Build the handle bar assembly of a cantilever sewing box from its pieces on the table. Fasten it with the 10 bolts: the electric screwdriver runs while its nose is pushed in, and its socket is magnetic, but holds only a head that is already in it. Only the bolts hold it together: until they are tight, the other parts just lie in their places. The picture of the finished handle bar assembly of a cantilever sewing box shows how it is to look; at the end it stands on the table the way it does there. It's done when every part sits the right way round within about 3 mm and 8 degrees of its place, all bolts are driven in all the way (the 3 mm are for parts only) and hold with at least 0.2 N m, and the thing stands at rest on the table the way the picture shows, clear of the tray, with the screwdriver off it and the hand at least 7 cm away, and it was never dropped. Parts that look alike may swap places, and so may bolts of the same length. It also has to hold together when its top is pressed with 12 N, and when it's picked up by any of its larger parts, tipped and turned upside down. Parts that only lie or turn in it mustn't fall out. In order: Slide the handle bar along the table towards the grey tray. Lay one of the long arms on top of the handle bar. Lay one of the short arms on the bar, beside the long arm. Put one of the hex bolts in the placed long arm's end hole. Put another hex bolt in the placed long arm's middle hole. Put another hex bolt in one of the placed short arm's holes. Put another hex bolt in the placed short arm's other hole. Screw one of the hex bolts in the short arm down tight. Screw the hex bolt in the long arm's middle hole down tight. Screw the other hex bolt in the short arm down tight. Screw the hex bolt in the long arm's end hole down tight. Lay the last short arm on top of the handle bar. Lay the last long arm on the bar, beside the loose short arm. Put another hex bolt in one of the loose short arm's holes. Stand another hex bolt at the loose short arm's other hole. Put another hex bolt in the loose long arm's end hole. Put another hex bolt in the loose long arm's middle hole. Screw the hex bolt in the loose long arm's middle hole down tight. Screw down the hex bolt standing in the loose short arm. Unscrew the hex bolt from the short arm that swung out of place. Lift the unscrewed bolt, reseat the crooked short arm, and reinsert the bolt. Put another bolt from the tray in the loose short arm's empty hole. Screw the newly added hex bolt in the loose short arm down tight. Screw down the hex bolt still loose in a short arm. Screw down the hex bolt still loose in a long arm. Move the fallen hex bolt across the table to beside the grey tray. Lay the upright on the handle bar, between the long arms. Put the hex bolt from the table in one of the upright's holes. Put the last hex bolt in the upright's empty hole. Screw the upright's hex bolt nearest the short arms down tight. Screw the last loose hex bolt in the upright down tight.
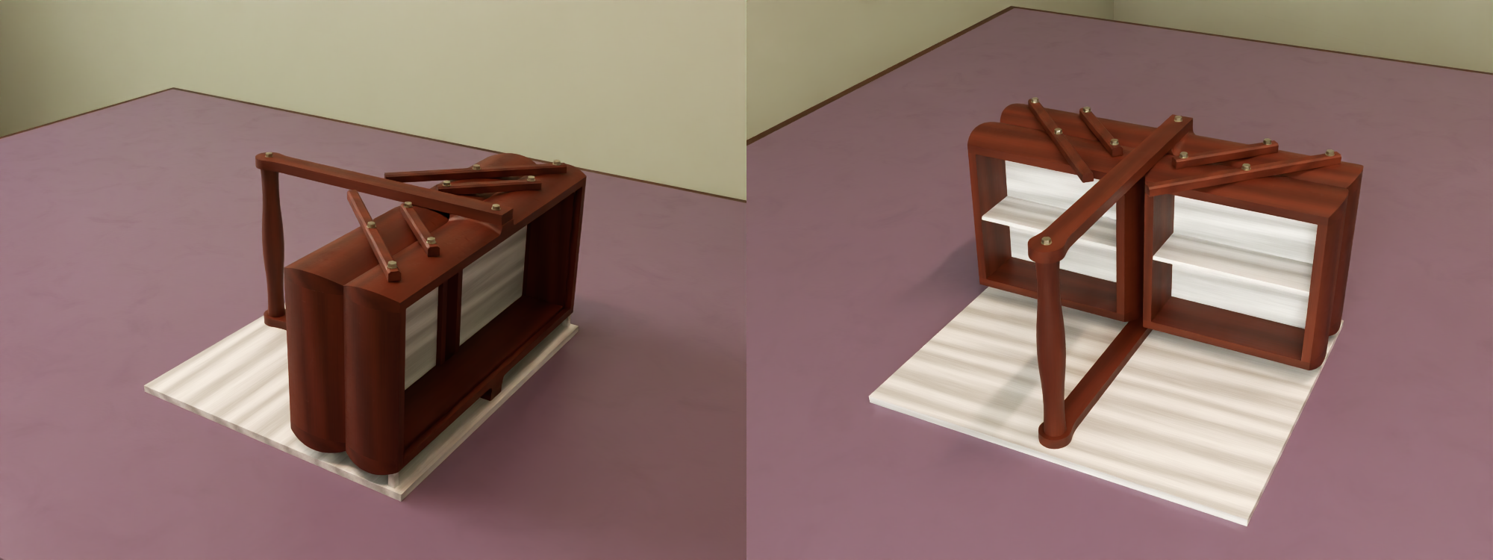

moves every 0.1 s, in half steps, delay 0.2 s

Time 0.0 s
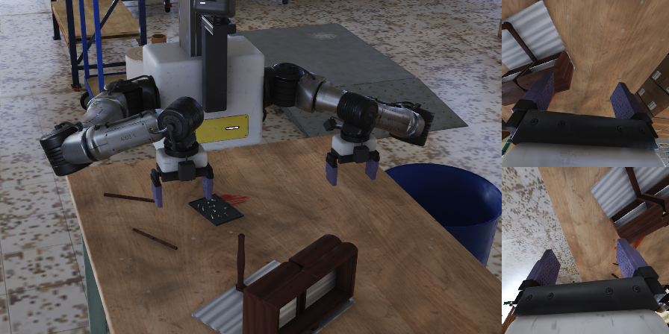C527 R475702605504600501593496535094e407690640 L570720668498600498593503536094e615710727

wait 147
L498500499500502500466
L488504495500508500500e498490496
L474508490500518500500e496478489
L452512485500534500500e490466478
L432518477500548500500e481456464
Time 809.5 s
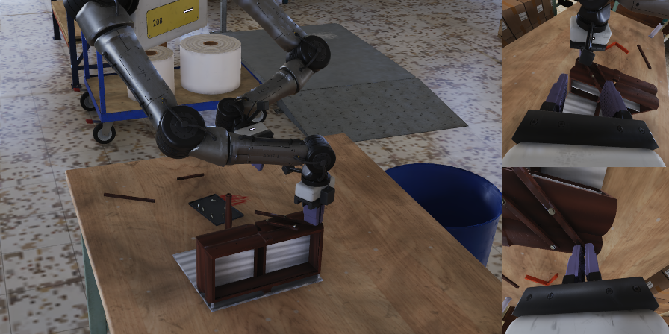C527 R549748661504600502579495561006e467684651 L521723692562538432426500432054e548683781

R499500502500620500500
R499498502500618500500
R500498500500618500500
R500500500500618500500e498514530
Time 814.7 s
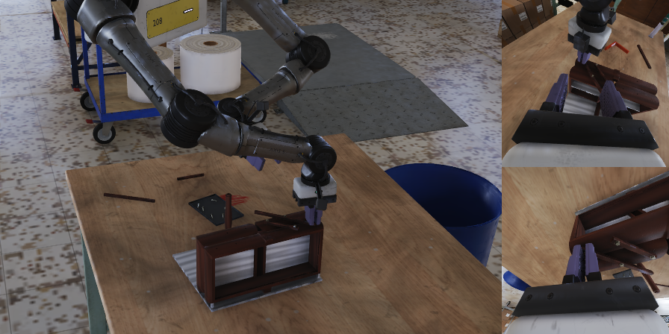C527 R545748663496600501400496506006e473672642 L521723692562538432426500432054e548683781

R499498502500620500500e492514509
R499498502500620500500
R500498500502618501500
R500498500503618500500
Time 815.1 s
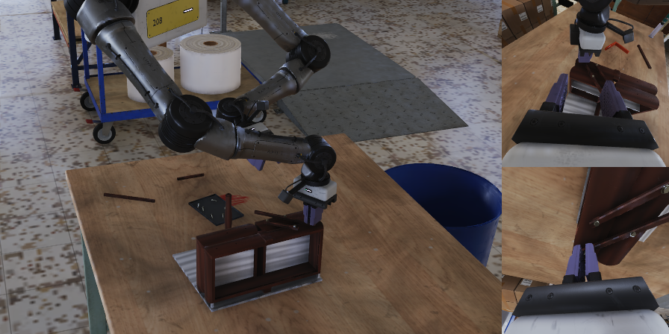C527 R547748663499600503443496582006e471675644 L521723692562538432426500432054e547683781

R498500499500618500500
R498500499500620500500e492516512
R498500499500620500500
R500500500500618500500
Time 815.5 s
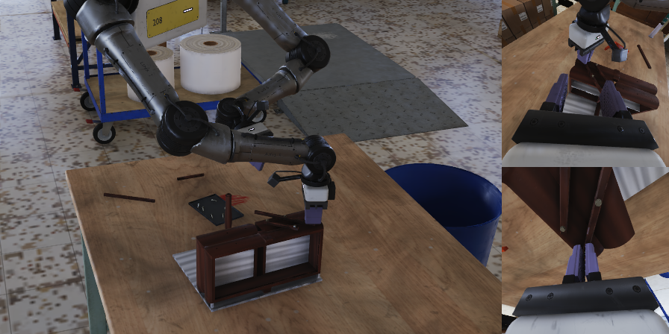C527 R548748663502600504518496598006e469680647 L521723692562538432426500432054e547683781

R500498500500620500500
R500498500500620500500
R500498500500618500500e494518519
R500500500500618500500
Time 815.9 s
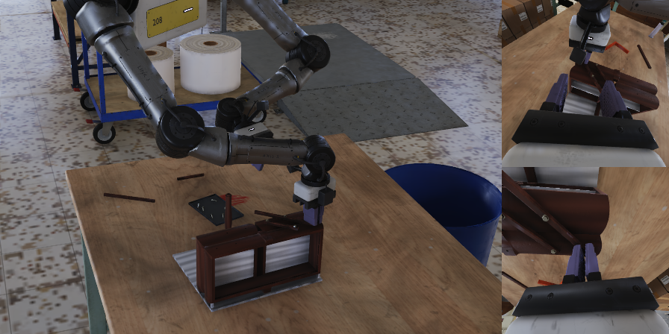C527 R549748661504600502588495547006e467685652 L521723692562538432426500432054e547683781

R500498500500620500500
R500498500500620500500
R498498499500620500500e496516526
R498498499500612500514
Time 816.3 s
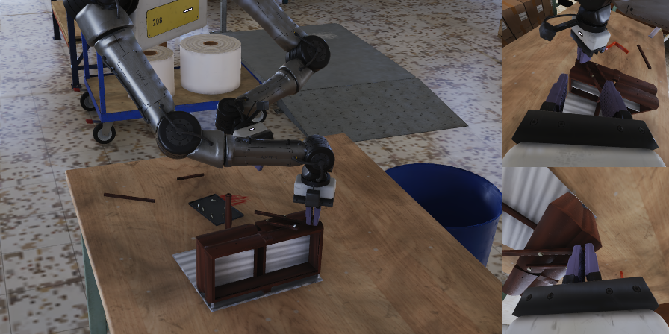C527 R548748660504600498587496451006e466689658 L521723692562538432426500432054e547683781

R498500499500538500504
R500498500500444500500
R500498500500392500500
R501500498500380500500e506478466
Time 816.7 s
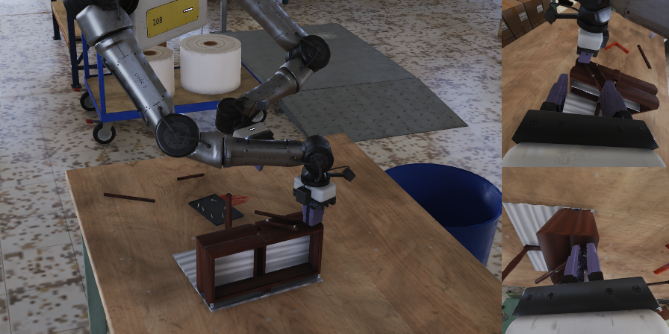C527 R548748659504600498585496447019e466690659 L520723692562538432426500432054e547683781

R500502500500380500500
R500500500500382500500
R500498500500380500500
R500500500500380500500
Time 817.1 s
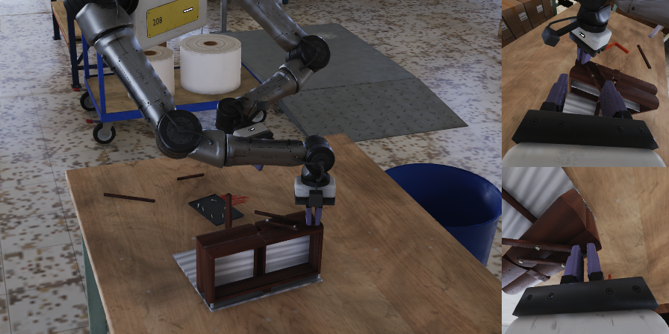C527 R549748661505600501594495534010e467686653 L520723692562538432426500432054e547683781

R500500500500380500500e511476475
R500500500499382502500
R500498500500382500500
R502498501502382501500
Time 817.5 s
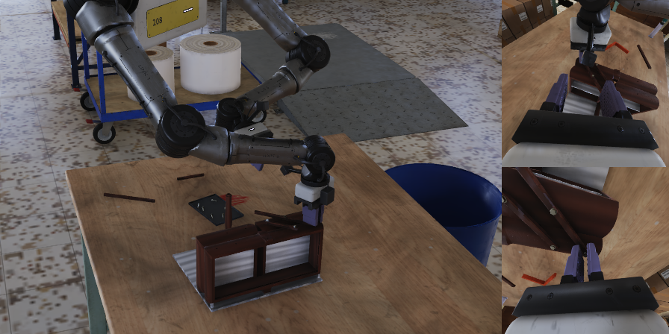C527 R549748662503600503542496591010e469681648 L520723692562538432426500432054e547683781

R500500500500380500500
R500500500500380500500
R500502500500380500500e510478485
R500500500500382500500
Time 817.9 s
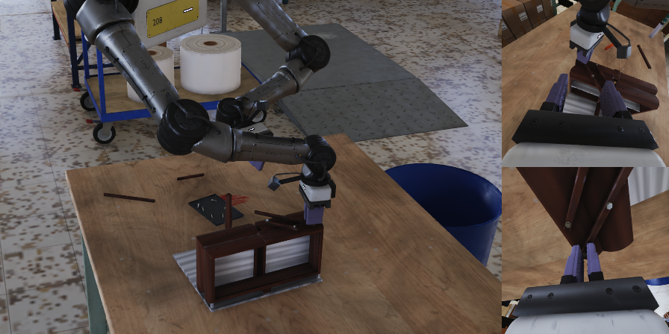C527 R547748663499600504456496590010e470677645 L521723692562538432426500432054e547683781

R500500500500382500500
R500500500500380500500
R500500500500380500500
R500500500500380500500
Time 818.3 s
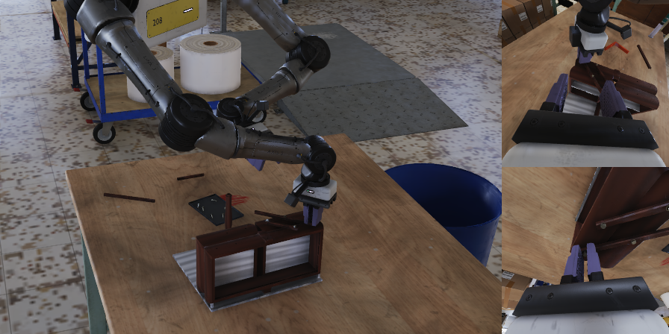C527 R545748663497600501401497510010e472673643 L520723692562538432426500432054e547683781

R500500500500382500500e512478492
R500498500500382500500
R501498498500382500500
R498500499500380500490
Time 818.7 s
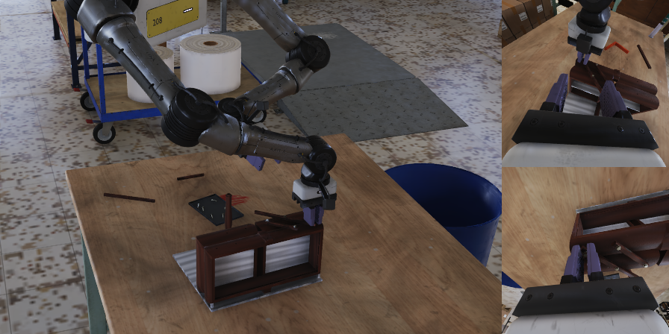C527 R545748661497600498422496437010e474669641 L521723692562538432426500432054e547683781

R500500500500380500500
R500498500500384500500
R500500500500420500500
R499500502500468500500
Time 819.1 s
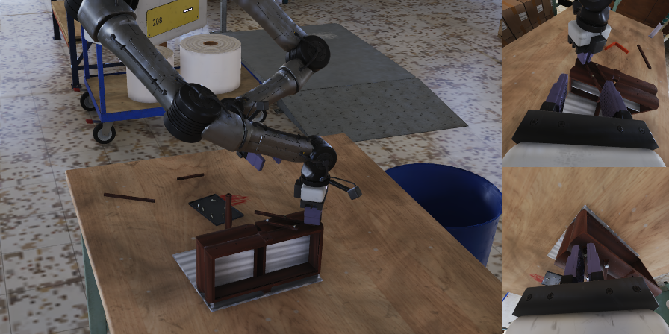C527 R546748660499600496500496400007e476666640 L521723692562538432426500432054e547683781

hold
hold
hold
hold
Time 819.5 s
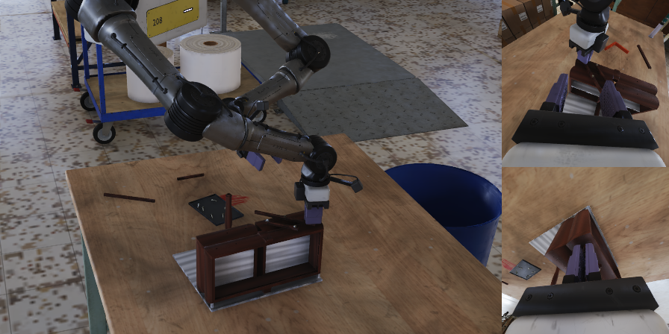C527 R546748660500600496514496401006e476666640 L521723692562538432426500432054e547683781

hold
hold
hold
hold
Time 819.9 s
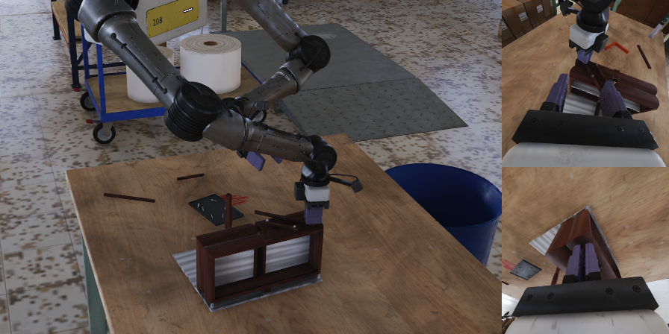C527 R546748660500600496514496401006e476666640 L521723692562538432426500432054e547683781

hold
R500500500500530500500e503496500
R500500500500578500500
R502500501500608500500
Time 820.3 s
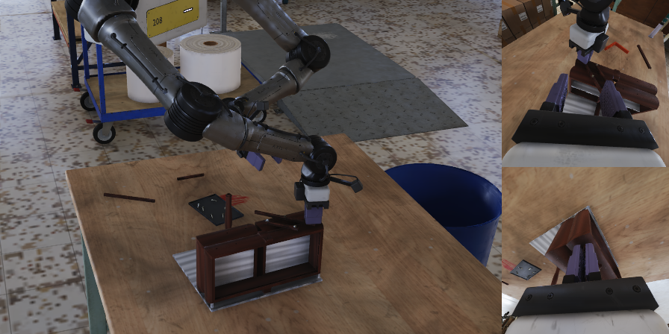C527 R546748660500600496505496400006e476665640 L521723692562538432426500432054e547683781

R500500500500618500500
R500500500500618500500
R500500500500618500500e493512502
R500500500500618500500
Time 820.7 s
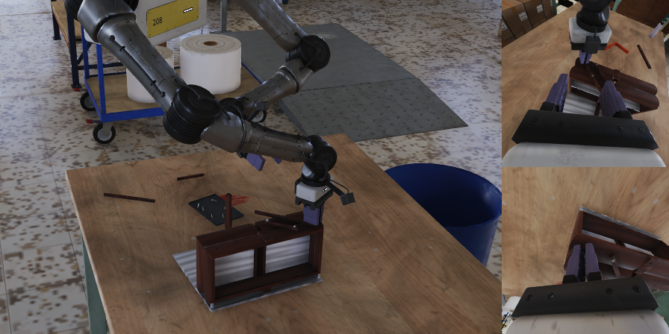C527 R545748661497600498428496430006e474669641 L521723692562538432426500432054e547683781

R500500500500618500500
R500500500500620500500
R500500500500618500500
R500500500500618500500e492514506
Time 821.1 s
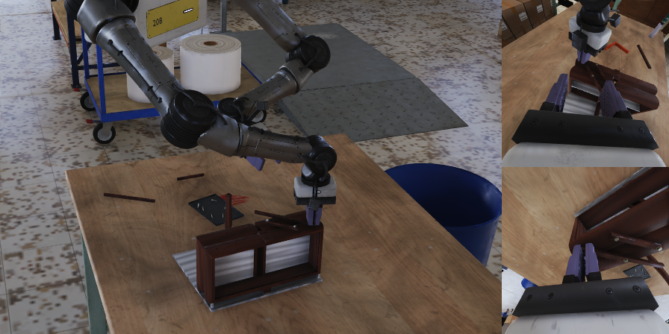C527 R545748662496600501401496512006e473672642 L521723692562538432426500432054e548683781

R500500500500618500500
R500500500500618500500
R500500500500618500500
R500500500500618500500
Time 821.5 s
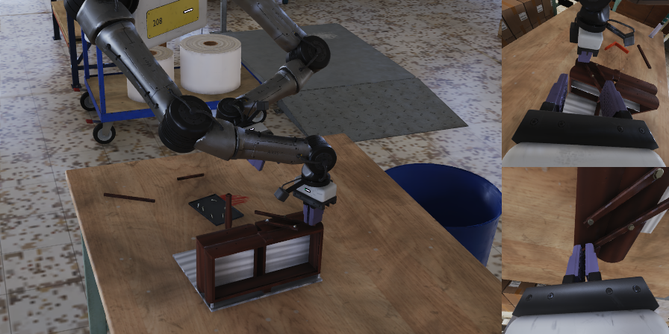C527 R547748663499600504447496585006e471676644 L521723692562538432426500432054e548683781

R500500500500620500500e492516515
R499500502500620500500
R499500502500618500500
R499500502500618500500
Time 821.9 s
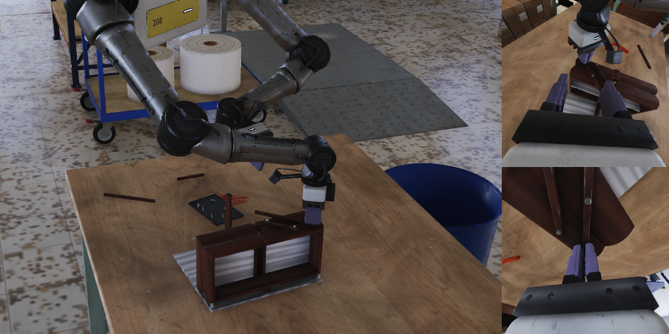C527 R549748662502600503543496590006e469680648 L521723692562538432426500432054e547683781

R499500502500618500500
R499500502500618500500e494516519
R499500502500618500500
R499500502500618500500
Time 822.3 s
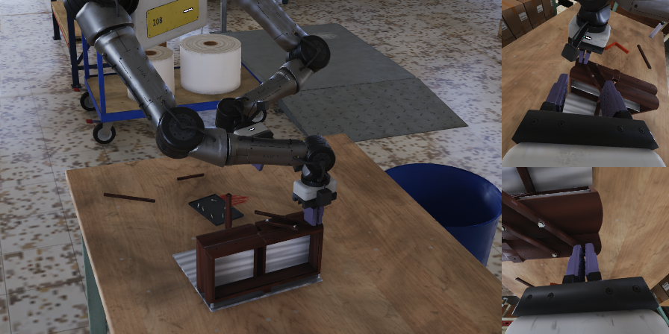C527 R549748661504600500597496523006e467685652 L521722692562538432426500432054e547683781

R499500502500618500500
R500500500500618500500e496518526
R500500500500616500514
R500500500500556500504
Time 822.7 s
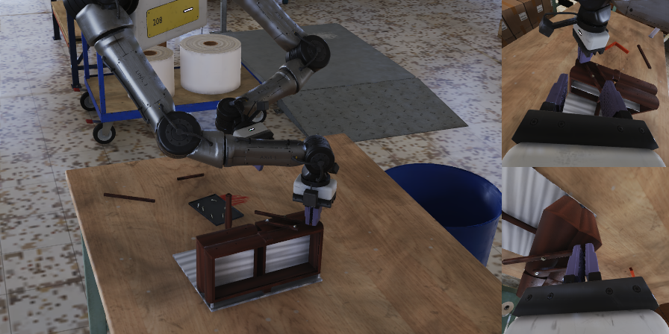C527 R548748659503600497579496439006e466689658 L520723692562538432426500432054e547683781

R500500503500460500500
R499500502500398500500
R500498500500382500500e505478467
R501498498500382500500
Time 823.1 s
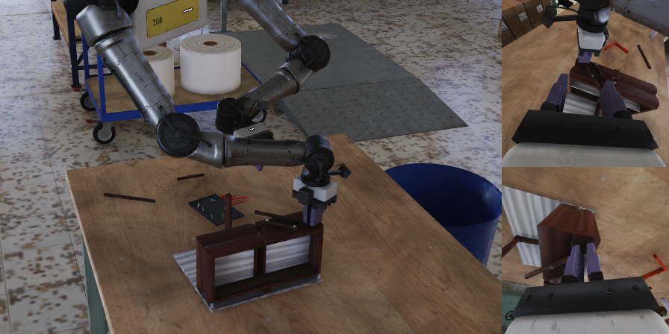C527 R548748660504600498594496467010e466689658 L521723692562538432426500432054e547683781

R501498498500380500500
R500500500500380500500
R500500500500380500500e510476474
R500500500502382501500
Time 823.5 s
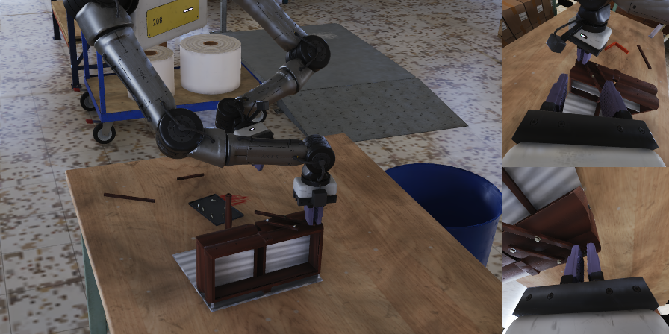C527 R549748661504600501590496544010e467684652 L521723692562538432426500432054e547683781

R500500497502382501500
R500500500500380500500
R500500500500380500500
R500498500500382500500
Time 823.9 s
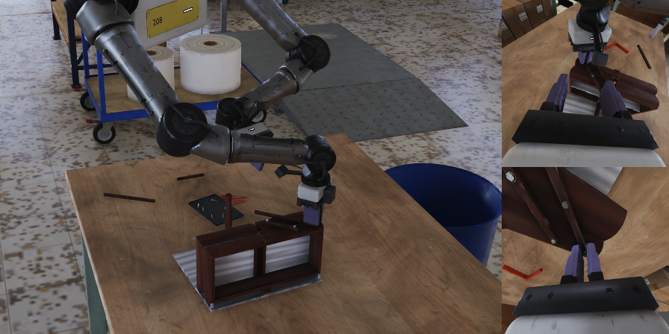C527 R548748663501600504510496599010e469680647 L521723692562538432426500432054e547683781

R500498500500382500500e510476482
R499500502500380500500
R500500500500380500500
R502500501500380500500
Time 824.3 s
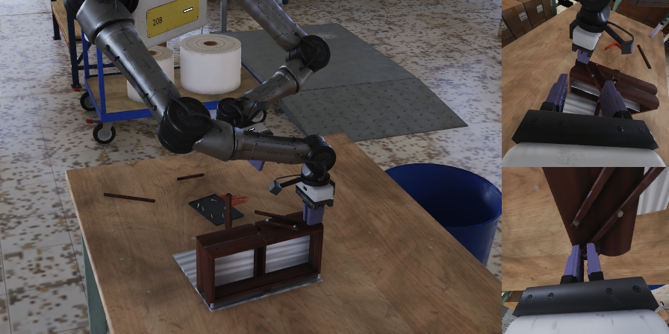C527 R547748663498600504437496578010e471675644 L521723692562538432426500432054e547683781

R502500501500382500500
R500500500500382500500
R498500499500380500500e512478489
R500500497500380500500
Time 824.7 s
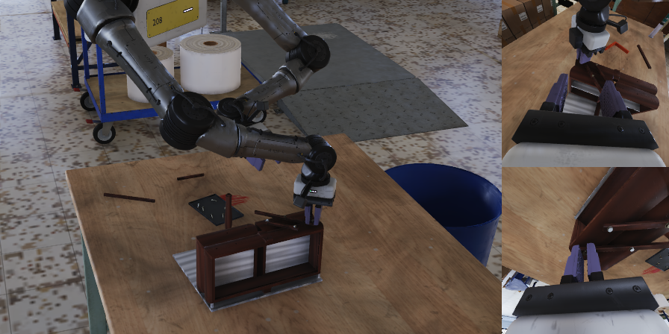C527 R545748663496600501400496500010e473672642 L521723692562538432426500432054e547683781

R501498498500382500500
R500500500500382500500
R500500503500380500490
R500500500500380500500
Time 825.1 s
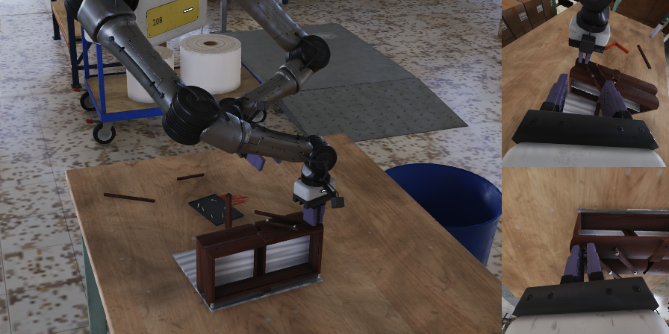C527 R545748661498600497447496415010e475668641 L521723692562538432426500432054e547683781

R500500500500382500500e510482495
R498500499500412500500
R500500503500460500500
R500500503500490500500
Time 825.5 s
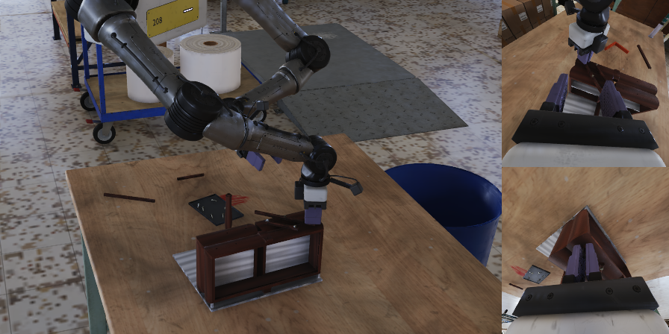C527 R546748660500600496514496401006e476665640 L521723692562538432426500432054e547683781

hold
hold
hold
hold
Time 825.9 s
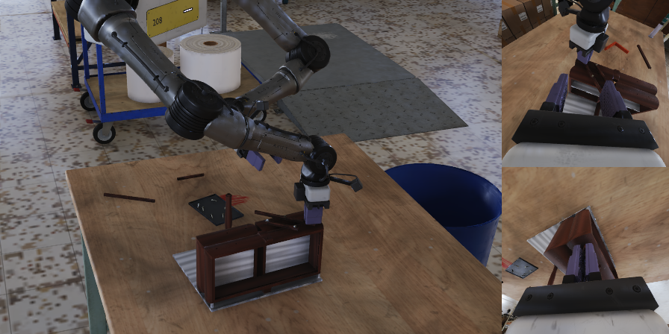C527 R546748660500600496518496402006e477665640 L520723692562538432426500432054e547683781

hold
hold
hold
hold
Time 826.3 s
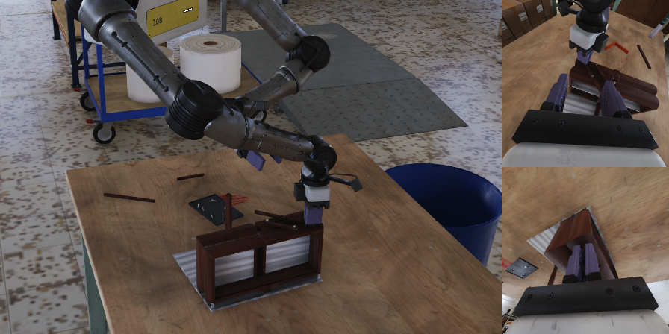C527 R546748660500600496518496402006e477665640 L521723692562538432426500432054e547683781

R500500503500508500500
R500500503500550500500
R500500503500594500500
R500500503500614500500
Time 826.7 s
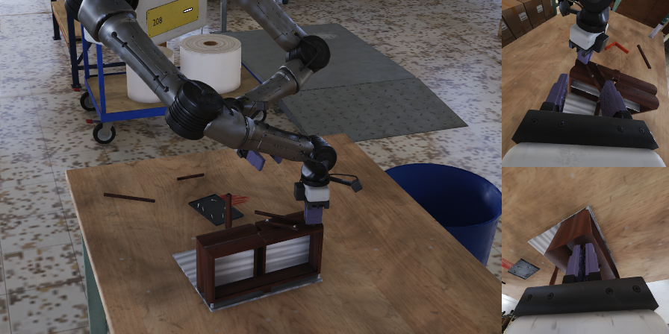C527 R546748660499600496493496400006e476665640 L521723692562538432426500432054e547683781

R500500503501618498500
R500500500503618500500e493510502
R500500500502618501500
R500500500500618500500 L500500500
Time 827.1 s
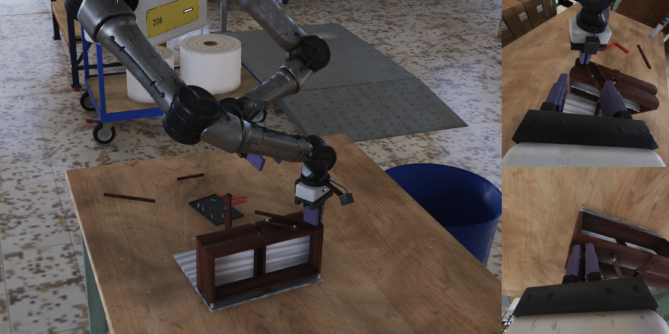C527 R545748661497600498426497433006e474668641 L521723692562538432426500432054e547683781

R500500500500616500500
R500500500500616500500
R499500502500618500500
R500500500500616500500e495514506
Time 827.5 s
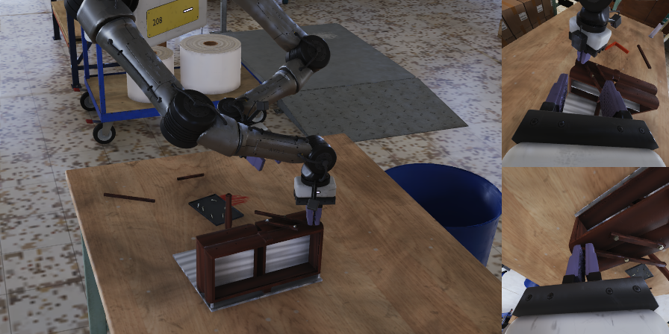C527 R546748663497600501401496514006e473672642 L521723692562538432426500432054e547683781

R500500500502616501500
R500500500502616501500
R499500502500616500500
R499500502500618500500
